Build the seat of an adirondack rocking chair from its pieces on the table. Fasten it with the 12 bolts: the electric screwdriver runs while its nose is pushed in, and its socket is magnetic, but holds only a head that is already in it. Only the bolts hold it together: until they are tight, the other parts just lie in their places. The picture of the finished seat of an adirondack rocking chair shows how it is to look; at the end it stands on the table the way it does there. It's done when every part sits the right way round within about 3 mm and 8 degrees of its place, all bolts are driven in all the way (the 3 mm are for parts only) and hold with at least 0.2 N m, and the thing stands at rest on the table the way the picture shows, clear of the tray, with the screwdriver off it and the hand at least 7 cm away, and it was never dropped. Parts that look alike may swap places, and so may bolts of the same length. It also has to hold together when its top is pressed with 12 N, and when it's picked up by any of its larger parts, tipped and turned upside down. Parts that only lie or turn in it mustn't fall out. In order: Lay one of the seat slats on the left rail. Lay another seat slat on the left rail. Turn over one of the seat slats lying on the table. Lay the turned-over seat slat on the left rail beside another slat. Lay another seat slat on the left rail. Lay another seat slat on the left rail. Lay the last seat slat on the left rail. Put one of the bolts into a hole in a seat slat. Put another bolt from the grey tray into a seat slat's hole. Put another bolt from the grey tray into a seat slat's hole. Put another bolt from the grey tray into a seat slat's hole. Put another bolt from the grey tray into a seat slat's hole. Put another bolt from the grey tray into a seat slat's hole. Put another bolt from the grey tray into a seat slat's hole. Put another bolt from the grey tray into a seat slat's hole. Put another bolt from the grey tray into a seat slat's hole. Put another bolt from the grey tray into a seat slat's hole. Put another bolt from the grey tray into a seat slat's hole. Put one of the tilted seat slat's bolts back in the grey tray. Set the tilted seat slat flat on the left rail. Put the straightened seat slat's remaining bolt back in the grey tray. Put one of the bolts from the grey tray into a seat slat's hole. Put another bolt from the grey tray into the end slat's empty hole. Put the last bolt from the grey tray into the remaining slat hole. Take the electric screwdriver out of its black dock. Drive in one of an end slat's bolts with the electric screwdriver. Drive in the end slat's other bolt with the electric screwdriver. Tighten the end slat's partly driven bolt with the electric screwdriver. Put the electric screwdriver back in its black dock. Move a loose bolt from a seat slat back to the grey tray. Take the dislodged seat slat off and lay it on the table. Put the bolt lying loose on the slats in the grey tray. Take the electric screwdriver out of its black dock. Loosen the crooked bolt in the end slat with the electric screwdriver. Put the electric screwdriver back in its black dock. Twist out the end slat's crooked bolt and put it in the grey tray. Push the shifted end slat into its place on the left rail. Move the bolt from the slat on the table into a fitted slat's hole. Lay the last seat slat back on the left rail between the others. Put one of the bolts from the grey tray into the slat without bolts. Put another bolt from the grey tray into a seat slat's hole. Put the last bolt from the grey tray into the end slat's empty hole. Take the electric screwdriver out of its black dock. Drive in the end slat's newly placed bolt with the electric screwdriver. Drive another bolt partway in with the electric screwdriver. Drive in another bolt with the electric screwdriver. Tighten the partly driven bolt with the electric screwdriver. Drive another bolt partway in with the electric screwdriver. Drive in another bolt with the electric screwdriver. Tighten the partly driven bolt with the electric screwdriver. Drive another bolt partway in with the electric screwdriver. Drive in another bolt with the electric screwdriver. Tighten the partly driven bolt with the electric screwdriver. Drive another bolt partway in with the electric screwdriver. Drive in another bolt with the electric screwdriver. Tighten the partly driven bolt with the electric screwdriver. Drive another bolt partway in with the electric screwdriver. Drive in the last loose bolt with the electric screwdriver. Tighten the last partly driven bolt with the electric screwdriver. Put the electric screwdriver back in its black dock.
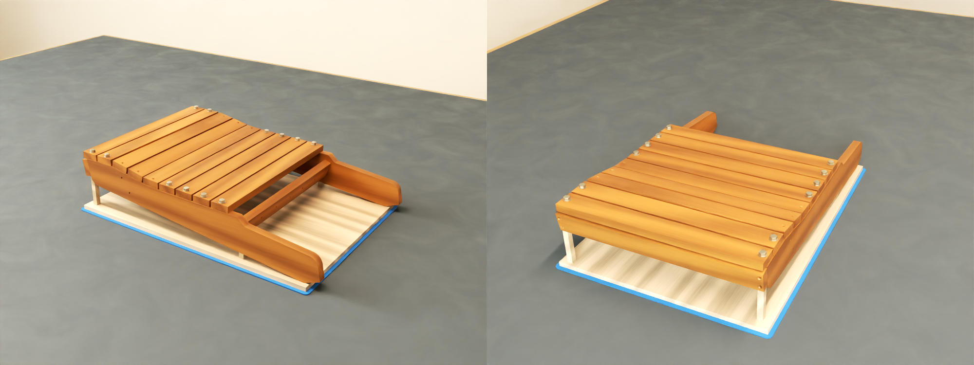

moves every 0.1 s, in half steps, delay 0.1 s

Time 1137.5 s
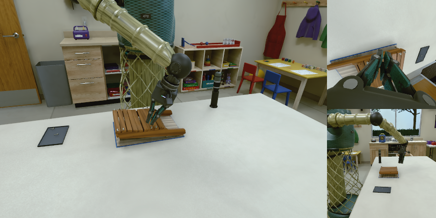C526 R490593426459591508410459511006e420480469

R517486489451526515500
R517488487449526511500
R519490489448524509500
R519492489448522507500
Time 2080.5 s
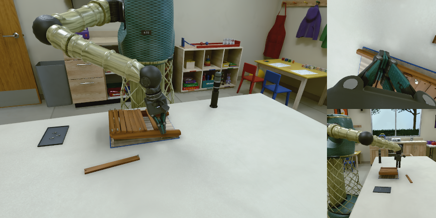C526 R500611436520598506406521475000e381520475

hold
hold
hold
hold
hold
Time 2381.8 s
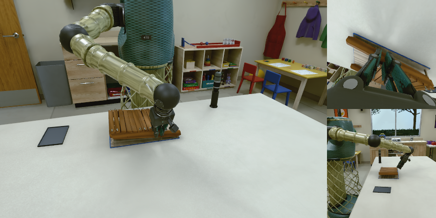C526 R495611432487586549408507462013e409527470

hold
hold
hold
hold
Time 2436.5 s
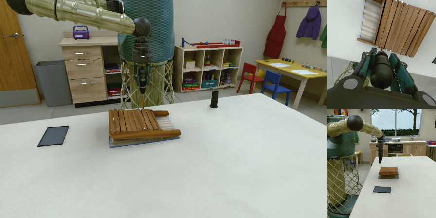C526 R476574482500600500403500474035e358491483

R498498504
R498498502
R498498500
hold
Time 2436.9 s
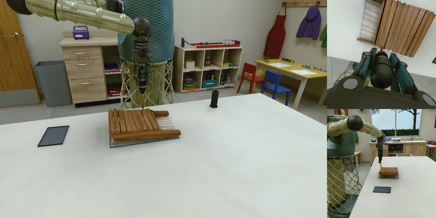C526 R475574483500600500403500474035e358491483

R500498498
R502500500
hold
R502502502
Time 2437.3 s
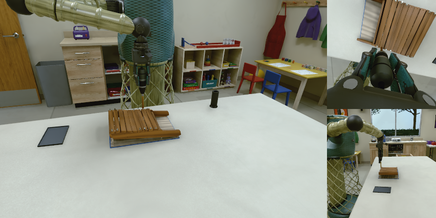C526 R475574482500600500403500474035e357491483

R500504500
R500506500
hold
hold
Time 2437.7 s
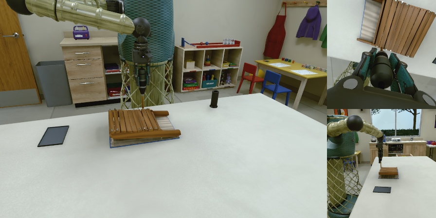C526 R475574482500600500403500474035e358491483

hold
hold
hold
hold
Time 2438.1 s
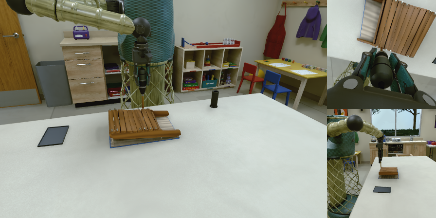C526 R475574482500600500403500474035e358491483

hold
R500506500
R500508500
hold
R500506500
hold
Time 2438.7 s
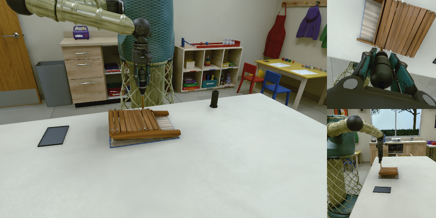C526 R475575482500600500403500474035e358492483

R502506500500496500500
R502506500500486500500
R500506502500476500500e500510500
R500506502500474500500
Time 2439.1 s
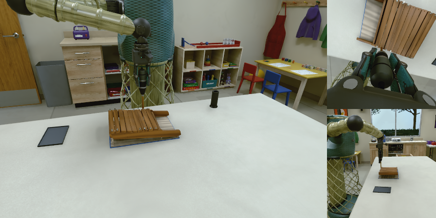C526 R475575482500600500405500470035e358491483

R500506500500474500500
R500506500502472500500
R500506500500472500500
R500506502500474500500
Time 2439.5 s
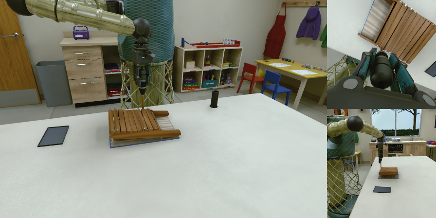C526 R475575482500600500413500451035e358492483

R500504502500474500500
R500504502502474500500
R500506500502474500500
R500506500502472500500
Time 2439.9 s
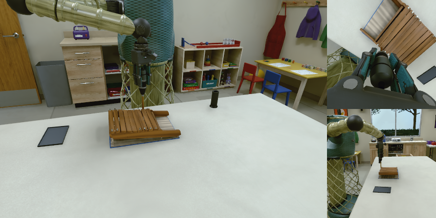C526 R475575483500600500424500435035e358491483

R500504502500472500500e500510500
R500504502500474500500
R500504500502474500500
R500504500502474500500
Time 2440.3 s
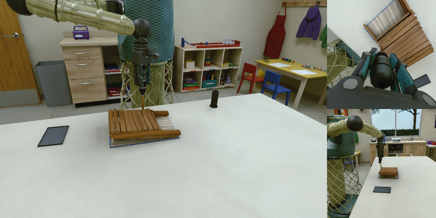C526 R475575483500600499438500421035e358492483

R500504502500474500500
R500504502500472500500
R500504500502476500500
hold
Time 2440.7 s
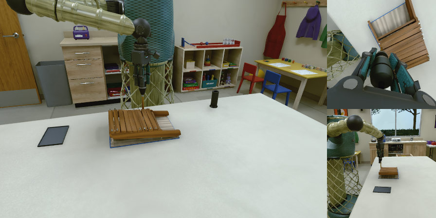C526 R475575483500600500455500411035e358491483

hold
hold
hold
hold
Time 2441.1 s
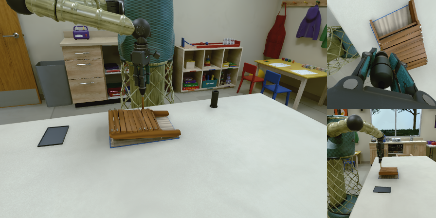C526 R475575483500600500460500408035e358491483

hold
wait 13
R500502502
R500500502
hold
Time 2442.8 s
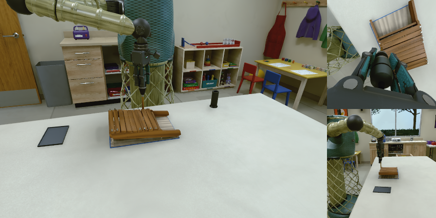C526 R475575483500600500460500408035e358491483

R500500500500510502500
R500500500500530502500
R500500500500556500500e500508500
R500500500500582500500
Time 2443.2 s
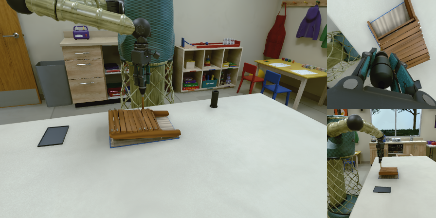C526 R475575483500600500446500416035e358491483

R500500500500598500500e500506498
R500500500500602502500
R502500500500604502500
R500500500500604500500e500508502
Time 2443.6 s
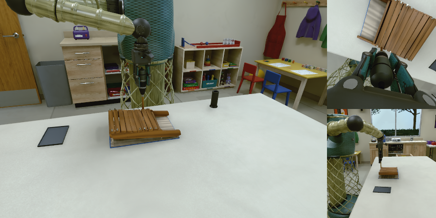C526 R475575482500600500407500464035e358492483

R500500500500604500500
R498500500500604500500e496510502
R500498500500604500500
R500500500500604500500
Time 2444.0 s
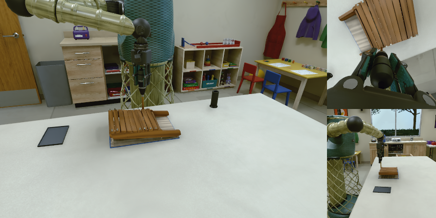C526 R475575482500600500412500548035e358493483

R500500500500604500500e500506500
R500500500500604500500
R500500500500604500500e498508500
R500500502500604500500
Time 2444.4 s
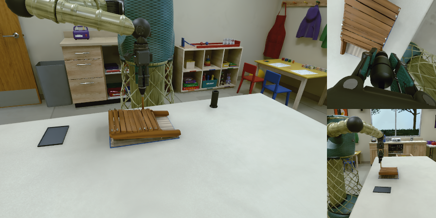C526 R475575482500600500462500593035e357494483

R500500502498604500500e498506500
R500500502498604500500
R500500500500604500500
R500500500500604500500e500508500
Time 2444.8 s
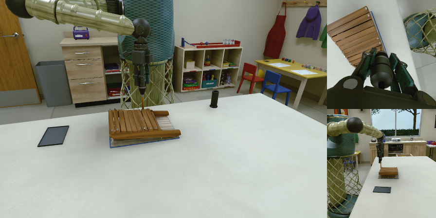C526 R475575483500600500538500592035e357495483

R500500500500604502500
R500500502500602502500
R500500502498602502500e500508500
R502500502498604502500
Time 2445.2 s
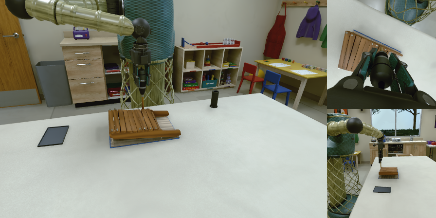C526 R475575483500600501595500531035e356495483

R502500500500604502500
R500500500500604502500e502504500
R500500502500604502500
R500500502498598502500e500508500
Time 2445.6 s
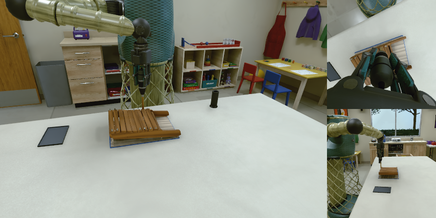C526 R475575483500600501589500454035e356497483

R500500500500578502500
R500500500500556502500
R500498500500528502500
hold
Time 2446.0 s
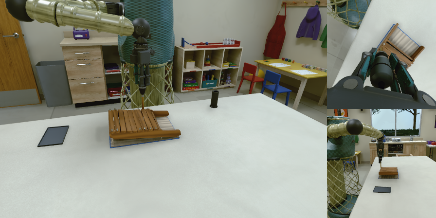C526 R475575483500600500554500416035e356498484

hold
hold
hold
hold
hold
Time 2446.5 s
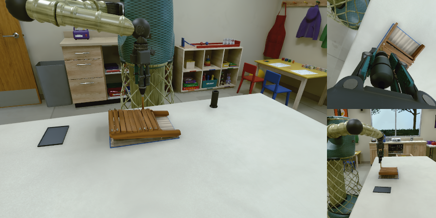C526 R475575483500600500554500416035e356498484

hold
hold
hold
hold
hold
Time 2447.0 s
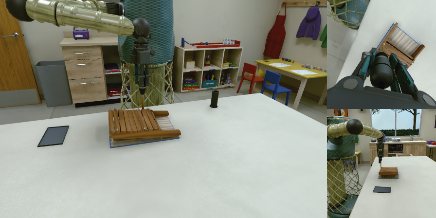C526 R475575483500600500554500416035e356498484

hold
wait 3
R500498502500498500500
R500496502500496500500
R502490500
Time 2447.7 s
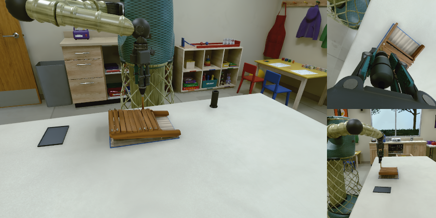C526 R475575483501600500554500416035e356498484

R502486500500498502500
hold
hold
hold
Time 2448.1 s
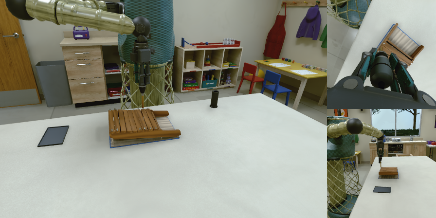C526 R475573483500600500556500417035e357496484

hold
hold
R502496502500496500500
R500498500500476500500
R500498500500452500500
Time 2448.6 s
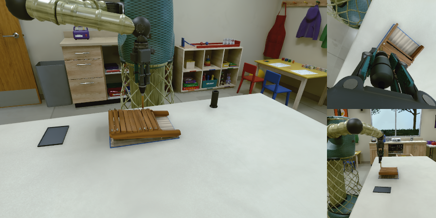C526 R475573483500600500557500418035e357496484

R500498500500426500500e498502500
R500496502500408500500
R500498500500400500500e498500500
R500498500500398500500
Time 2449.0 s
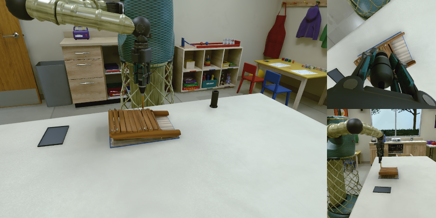C526 R475573483500600500590500457035e357496484

R500498500500398500500e500500500
R500496500500398500500
R500496502502400500500e500500502
R502498502502398500500
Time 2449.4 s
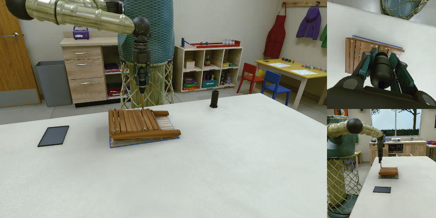C526 R475574483500600500595500531035e357496483

R502498500500398500500
R500494498500398500500e500496500
R500498500500396500500
R500498500500398500500
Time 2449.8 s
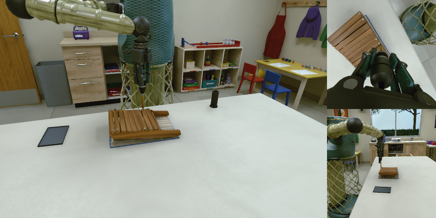C526 R475574483499600500547500588035e357496484

R502498500500398500500e500500500
R502496500500398500500
R500498500502398500500
R502496500502396500500e500498500
